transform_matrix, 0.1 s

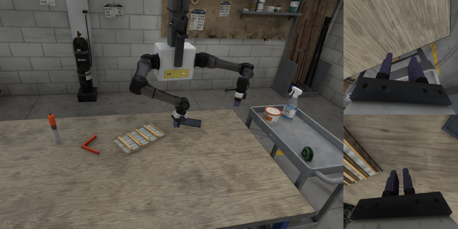R 496 -111 60, 2 -23 -97, -12 97 -23, 14. L 465 371 169, 0 0 -100, -73 68 0, 39. Base. Camera 1700 -562 969, -80 27 -54, 28 96 6
right matrix: -0.993 -0.119 0.022 0.496 -0.121 0.966 -0.229 -0.111 0.006 -0.230 -0.973 0.060; gripper: 0.014
left matrix: -0.683 -0.730 0.004 0.465 -0.730 0.683 0.000 0.371 -0.002 -0.003 -1.000 0.169; gripper: 0.039
base: 0.000 0.000 0.000

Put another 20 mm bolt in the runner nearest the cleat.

right matrix: -0.979 0.079 0.188 0.475 0.038 0.977 -0.210 -0.065 -0.200 -0.198 -0.960 0.061
left matrix: -0.683 -0.730 0.003 0.465 -0.730 0.683 -0.001 0.371 -0.002 -0.003 -1.000 0.169
